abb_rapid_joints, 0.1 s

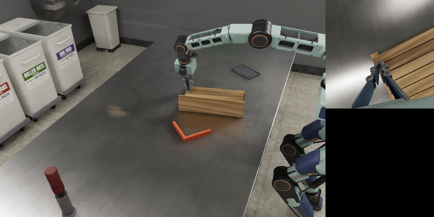R joints -15 73 -18 37 3 73 98, 713 42 40, -1 -25 -97, -100 0 1, 6. Torso joints 306. Base. Camera 193 1237 859, 41 -70 -59, -88 -46 -6
MoveAbsJ [-14.9,73.3,-17.8,37.2,2.8,73.1,98.3], vmax, fine, tool0;
g_MoveTo 5.9;
Set_torso [305.7];
Set_base [0.0,0.0,0.0];

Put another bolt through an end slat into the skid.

MoveAbsJ [-14.9,73.4,-17.8,37.2,2.8,72.9,98.4], vmax, fine, tool0;
g_MoveTo 11.1;
Set_base [0.0,0.2,0.0];
